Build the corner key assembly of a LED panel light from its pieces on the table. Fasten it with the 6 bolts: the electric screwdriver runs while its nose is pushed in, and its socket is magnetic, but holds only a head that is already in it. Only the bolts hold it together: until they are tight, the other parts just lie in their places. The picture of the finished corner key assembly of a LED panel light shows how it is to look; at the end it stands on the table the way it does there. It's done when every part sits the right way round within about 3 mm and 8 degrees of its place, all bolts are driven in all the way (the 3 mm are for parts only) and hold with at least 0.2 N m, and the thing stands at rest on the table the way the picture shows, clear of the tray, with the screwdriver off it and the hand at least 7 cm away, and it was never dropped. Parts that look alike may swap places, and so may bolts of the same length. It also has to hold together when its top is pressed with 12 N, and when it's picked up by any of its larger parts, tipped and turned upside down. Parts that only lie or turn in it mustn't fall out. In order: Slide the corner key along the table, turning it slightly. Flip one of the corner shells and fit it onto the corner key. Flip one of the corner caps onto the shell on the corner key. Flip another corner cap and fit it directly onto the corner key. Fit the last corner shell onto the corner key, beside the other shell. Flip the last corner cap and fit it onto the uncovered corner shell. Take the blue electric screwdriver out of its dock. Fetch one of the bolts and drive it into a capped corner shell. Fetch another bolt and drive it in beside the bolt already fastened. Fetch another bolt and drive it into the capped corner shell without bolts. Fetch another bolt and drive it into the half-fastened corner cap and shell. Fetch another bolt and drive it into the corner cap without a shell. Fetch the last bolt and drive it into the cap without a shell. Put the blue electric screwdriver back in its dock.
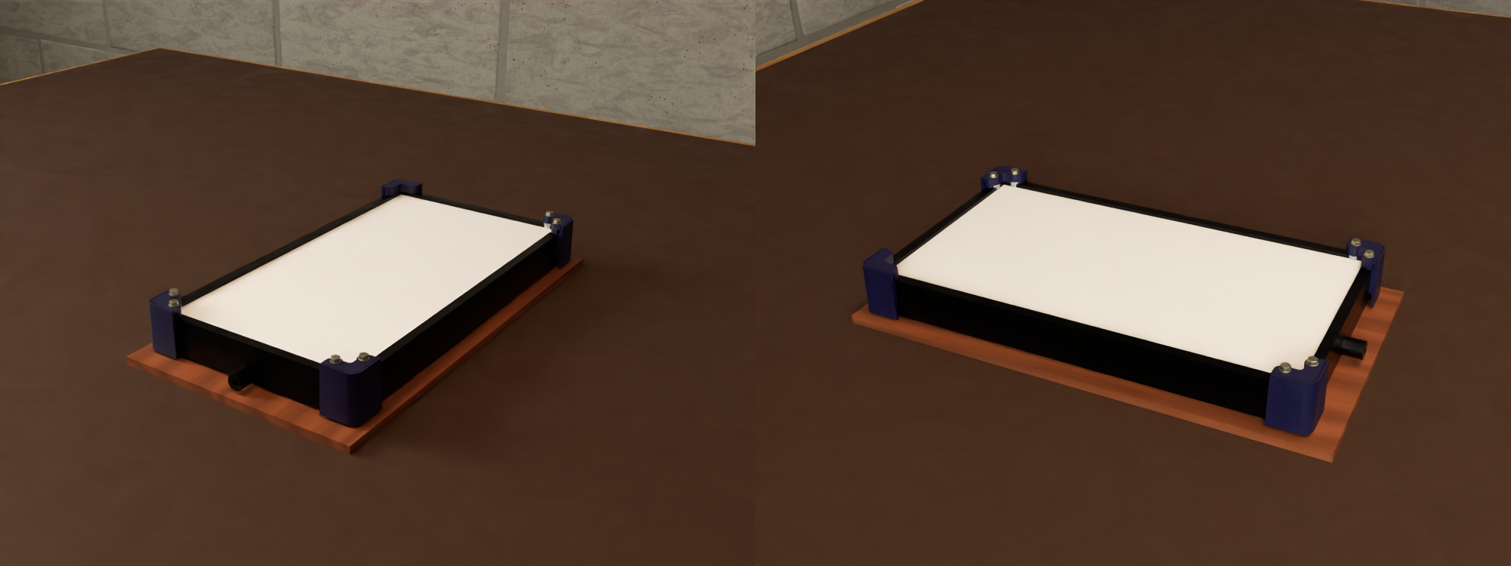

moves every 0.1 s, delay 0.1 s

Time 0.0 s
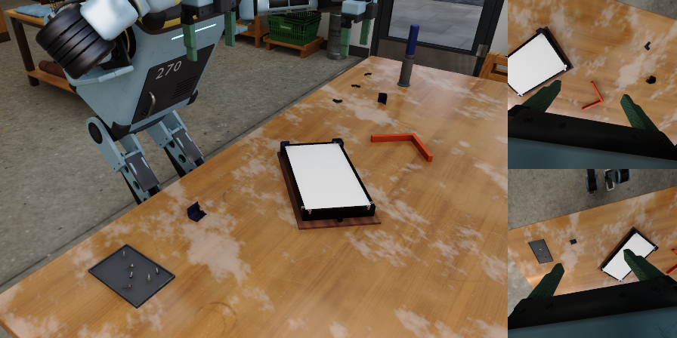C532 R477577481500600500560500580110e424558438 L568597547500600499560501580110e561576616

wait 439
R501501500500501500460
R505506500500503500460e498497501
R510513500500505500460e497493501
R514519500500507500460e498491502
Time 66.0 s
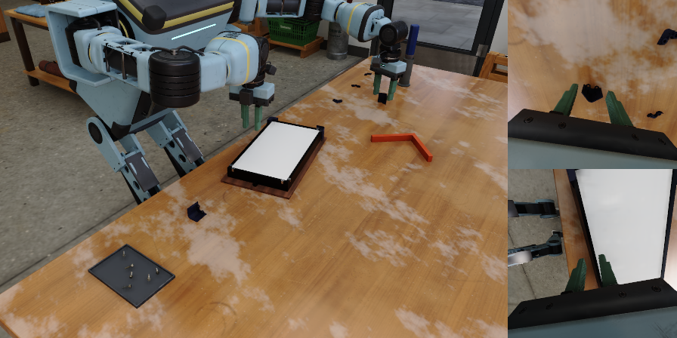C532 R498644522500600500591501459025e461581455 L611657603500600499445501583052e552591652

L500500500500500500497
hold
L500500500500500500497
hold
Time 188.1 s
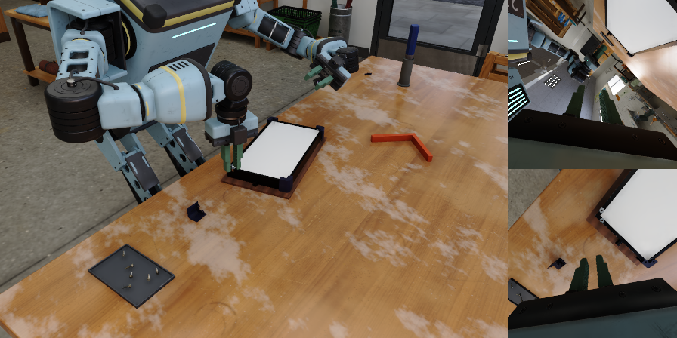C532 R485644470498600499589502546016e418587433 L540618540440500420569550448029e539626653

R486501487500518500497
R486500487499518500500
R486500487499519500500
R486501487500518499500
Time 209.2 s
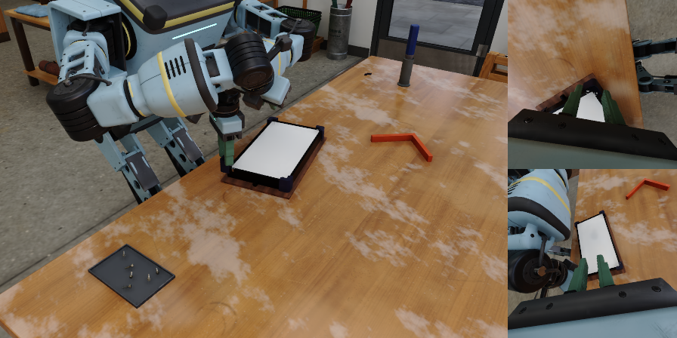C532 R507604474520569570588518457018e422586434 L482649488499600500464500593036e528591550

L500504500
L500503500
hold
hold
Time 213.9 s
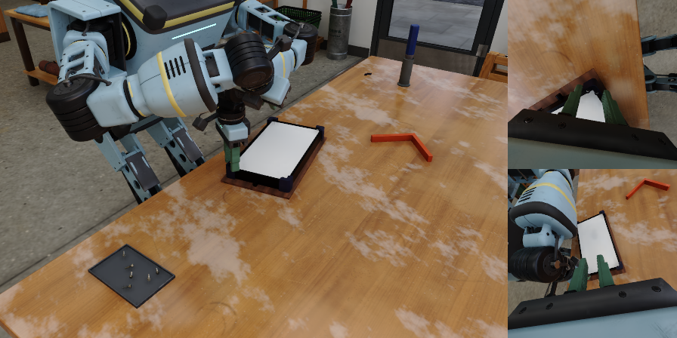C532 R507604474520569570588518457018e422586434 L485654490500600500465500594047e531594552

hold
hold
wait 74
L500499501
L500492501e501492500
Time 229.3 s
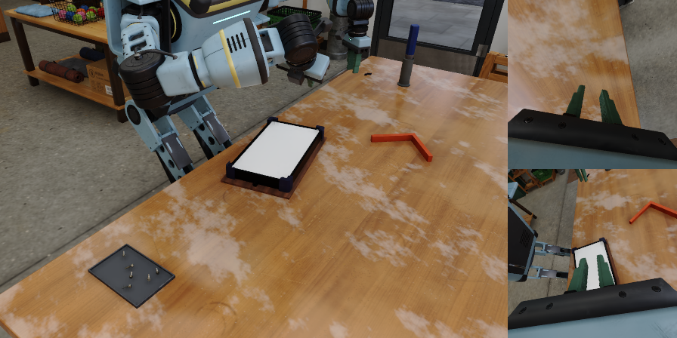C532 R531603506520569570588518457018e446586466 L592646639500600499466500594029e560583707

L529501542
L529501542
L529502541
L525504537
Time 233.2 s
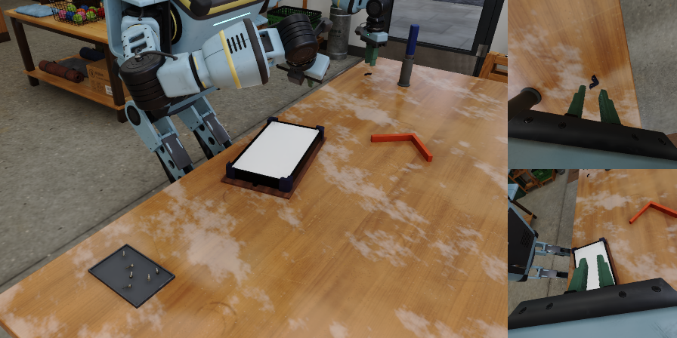C532 R531603506520569570588518457018e446586466 L616653672500600499466501594025e553581714

L498513500
L498516500500501500500
L499515500
L499513501
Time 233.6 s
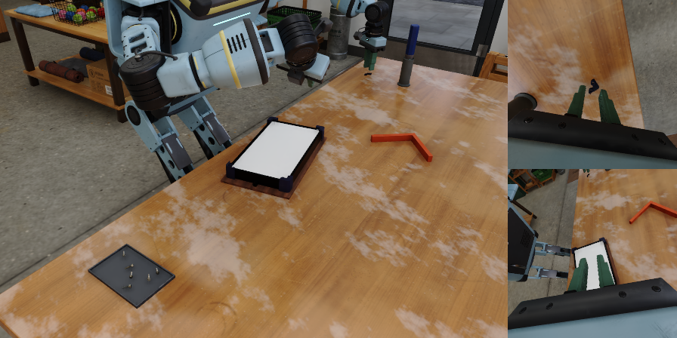C532 R531603506520569570588518457018e446586466 L615658672500600499467501594025e553582714

L500509500
L500506500
L500505500
L500504500
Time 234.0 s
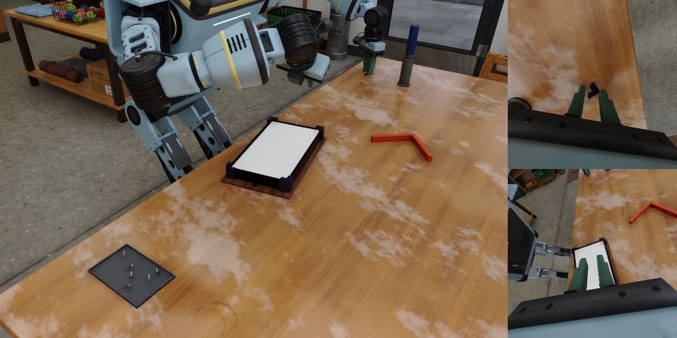C532 R531603506520569570588518457018e446586466 L615662672500600499467501594025e554582713

hold
L500501500
L500501500500500500497
L500501500500500500508
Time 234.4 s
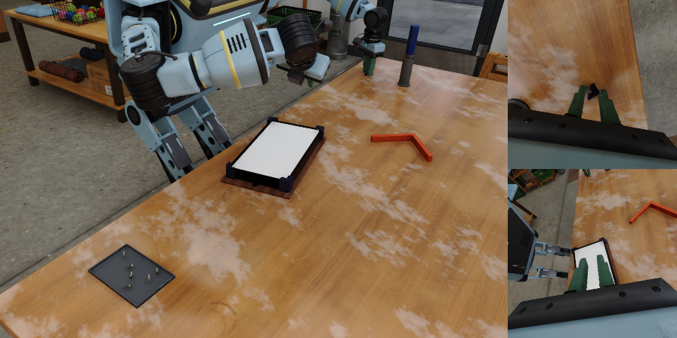C532 R531603506520569570588518457018e446586466 L615663672500600499467501594025e554583713

L500500500500500500497
hold
L500500499500500500497
hold
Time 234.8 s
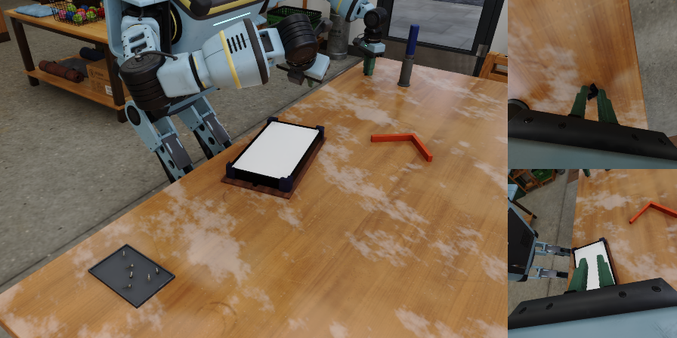C532 R531603506520569570588518457018e446586466 L615663672500600499467501594016e554583713

L500500500500500500497
hold
L500500500500500500497
hold
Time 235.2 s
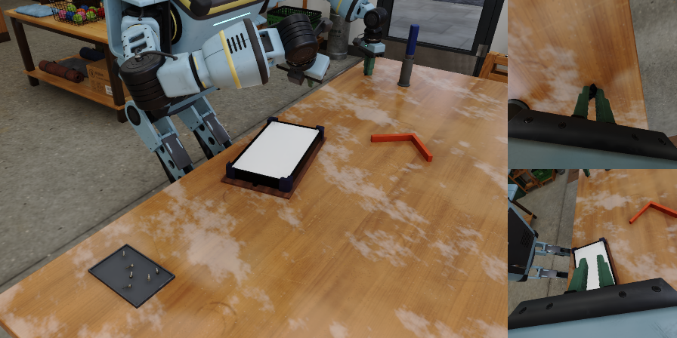C532 R531603506520569570588518457018e446586466 L615663672500600499467501594012e554583713

L500500500
hold
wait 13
R500500500500500500528 L500499500
R502501502501502500500 L500493500
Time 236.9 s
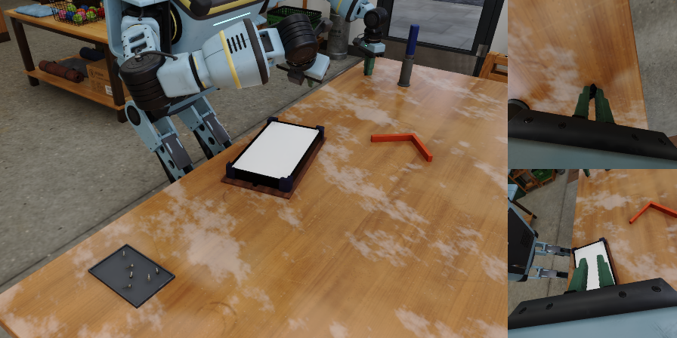C532 R531603506520569570588518457018e446586466 L615663672500600499467501594012e554583713

R504502504503504500500 L499485499
R505504506505507500500 L497478494499501501500
R507506508507509500500 L494474487496501503500
R510507510508511500500 L489476474492502506500
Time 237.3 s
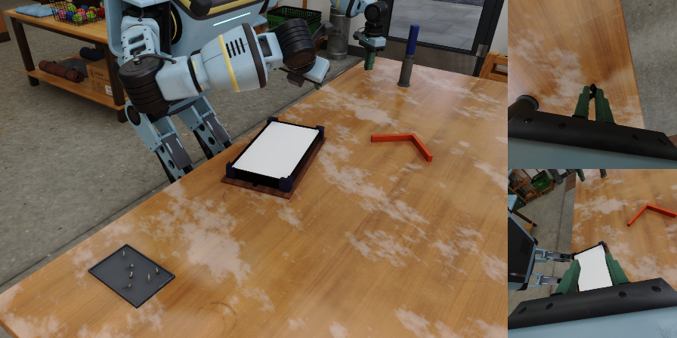C532 R533605508526565572584521451046e445588465 L614656671499600498468502595012e553582714

R512507511510512500500 L484480462488503508500
R513508512512513500500 L481486454486504510500
R513509512512514501500 L480490452485505510500
R513509513513513501500 L479492451484505510500
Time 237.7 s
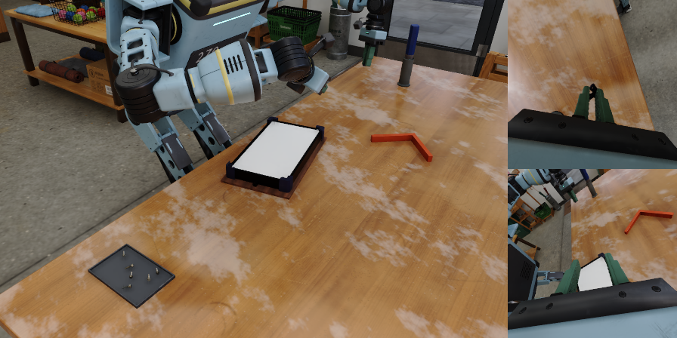C532 R538608513539553575574530440046e442593465 L607648654486597480471515595012e555582712

R514509514513512500500 L478491451484504510500
R514509515512511500500 L478490451484504510500
R513509515510509500500 L479490452484503509500
R512508515508507500500 L479489452484503509500
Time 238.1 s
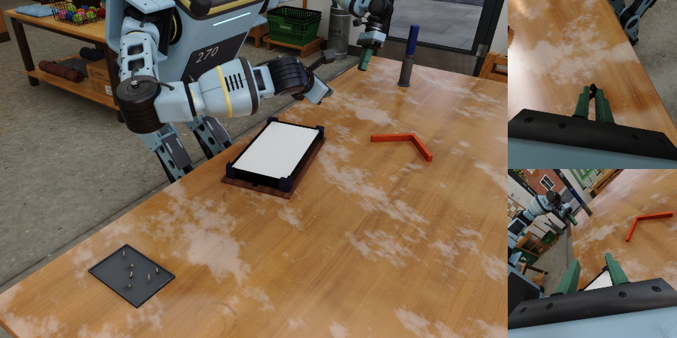C532 R544612519552540576563542435046e440600466 L597644632470587460474533591012e559584709

R511507514505504500500 L479488452483504509500
R509506510503502500500 L479489451483503509500
R507505507 L480490451483503509500e513505485
R504502505 L480490453483503508500
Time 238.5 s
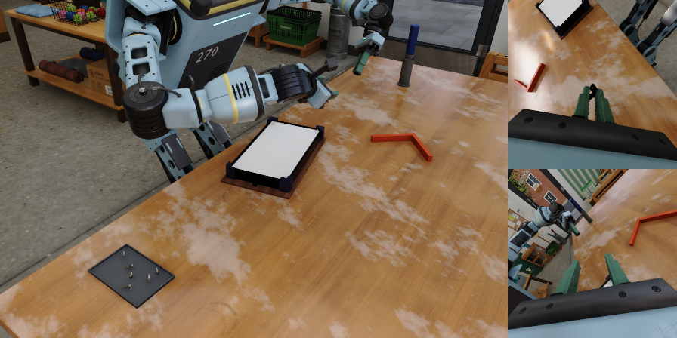C532 R549615524556534575559547434046e443604468 L587639611457569442473551582012e564587703

R503501504 L481489453483502508500
R502503503 L480490454483502508500
R502501502 L480488453483502508500e514513479
L480488453483502508500
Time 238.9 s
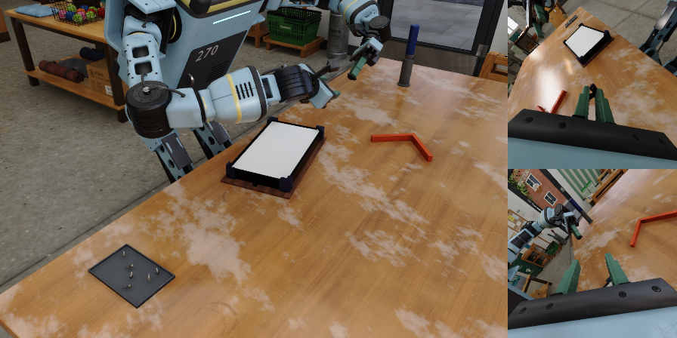C532 R550616526556534575559547434046e444605468 L577633587446543428467568566012e571593693

R500500501 L480488453483501507500
L481488453483501508500e508530474
L481488454482501508500e503540472
R500500500 L481488455482500507500e498547470
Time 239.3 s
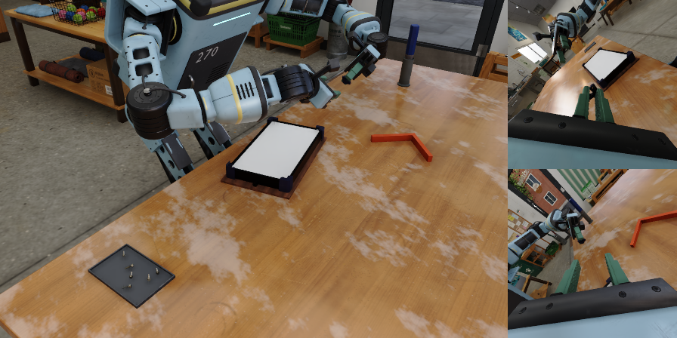C532 R550616526556534575559547434046e445605468 L570629569441520422461577550012e575601684

L482488455483500507500e494550466
L482488455483499508500e488553461
L482487455483499508500e482553457
L484489460484499507500e478548456
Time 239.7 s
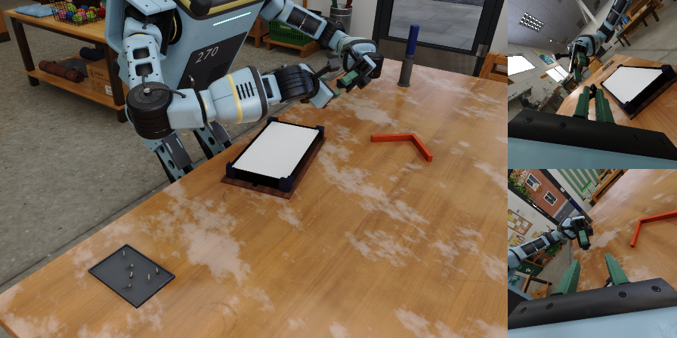C532 R550616526556534575559547434046e445605468 L561623549440492420452583528012e572622669

L486490465486499506500e475542458
L489492473489499504500e477531465
L491495480492499503500e481522473
L494496486495499503500
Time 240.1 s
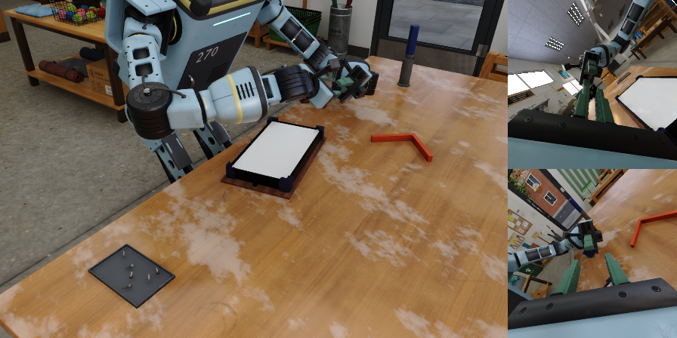C532 R550616526556534575559547434046e445605468 L556619535442473423445583512012e562640651

L496497490496499502500e489510485
L498498493497499501500
L498499495498500501500e492507491
L499499497
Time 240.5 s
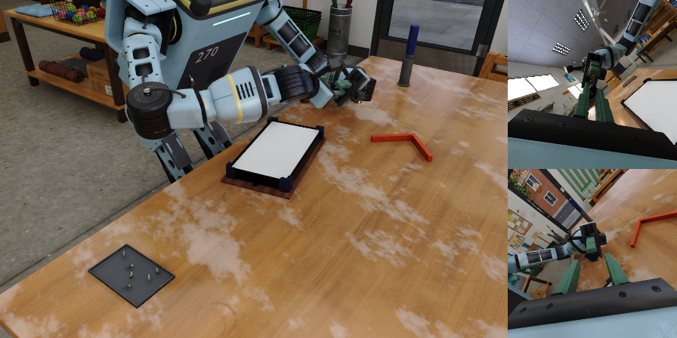C532 R550616526556534575559547434046e445605468 L554618531444467424442582507012e557645644

L499500497
hold
hold
hold
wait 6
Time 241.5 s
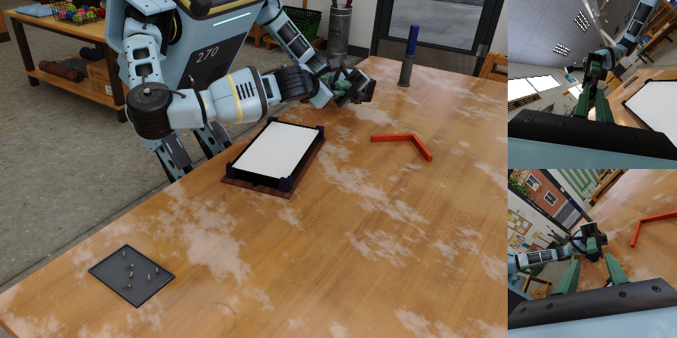C532 R550616526556534575559547434046e445605468 L554618530444466424442581506012e556646642

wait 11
R503501502
R506502506499500501500e508496501
R507503507
R506503506
R503503504
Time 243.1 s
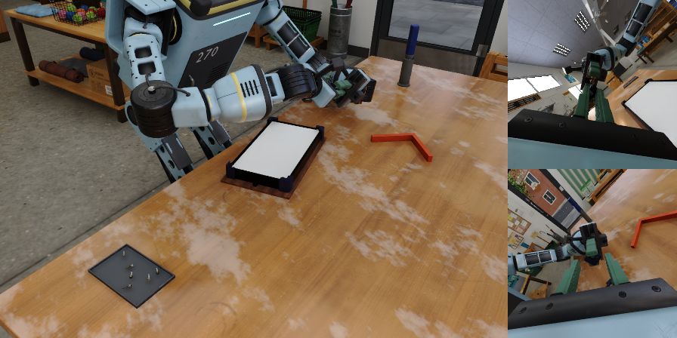C532 R553617528556535575559547434046e448604469 L554618530444466424442581506012e556646642

R502502503
R502501502
R502501502
hold
